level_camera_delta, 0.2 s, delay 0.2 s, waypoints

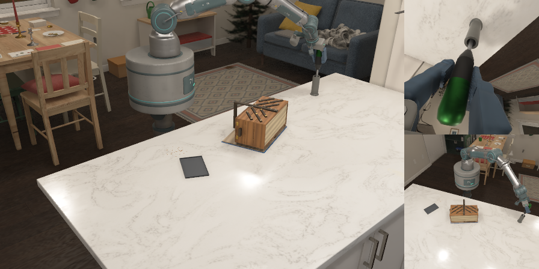R 612 712 2205, 32 84 43, -80 0 60, 36. Base. Camera 1674, -1 47 88, 100 1 0

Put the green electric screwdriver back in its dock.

R499527499500500500464 B500500500
